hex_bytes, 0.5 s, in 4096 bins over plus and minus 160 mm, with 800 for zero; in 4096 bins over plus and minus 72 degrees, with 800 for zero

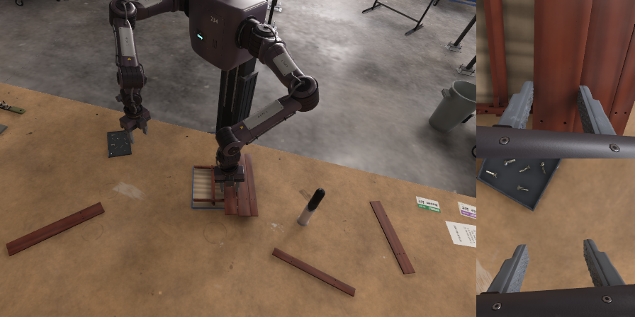R -298 928 841, 0 100 0, 60 0 80, 60. L 89 982 649, 12 99 0, 99 -12 5, 47. Base. Camera 1038, 10 77 63, 99 -12 0

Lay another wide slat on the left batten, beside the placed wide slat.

80080080080080080074681080D86C80D80780FA06800800800
